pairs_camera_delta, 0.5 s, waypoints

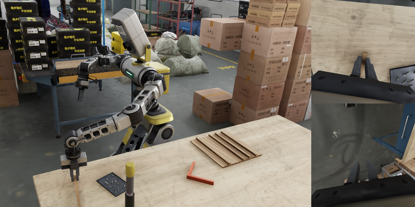R -482 -25 1869, -16 99 2, 51 9 -85, 21. L -375 347 1364, -5 92 40, 94 -9 33, 12. Base. Camera 897, 5 -92 -39

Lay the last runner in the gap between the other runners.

R: position x=+0 y=+0 z=+0 rotation rx=+0.0 ry=+0.0 rz=+0.1 | L: position x=+12 y=-67 z=+24 rotation rx=-0.5 ry=+11.4 rz=+4.9 grip=-12
